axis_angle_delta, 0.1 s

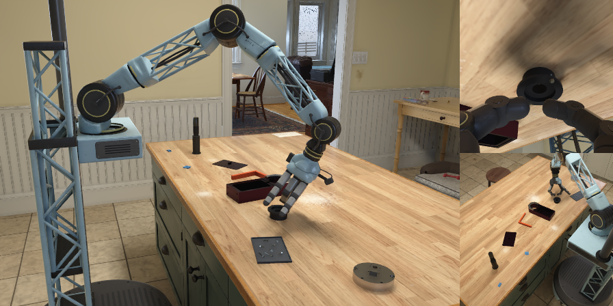R 619 -311 825, -34 27 -90, -71 -70 6, 15, tips 0 -20 158, 30 125 157, 0 18 161, -30 124 157. Camera -14 -1526 1362, 32 91 -26, 94 -33 0

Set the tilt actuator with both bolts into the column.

position: 0.2 0.5 0.2; rotation: -0.48 -0.49 -0.73 11.7; gripper: 1.5; thumb: 0.0 0.0 0.0; index: 0.0 0.0 0.0; middle: 0.0 0.0 0.0; ring: 0.0 0.1 0.0
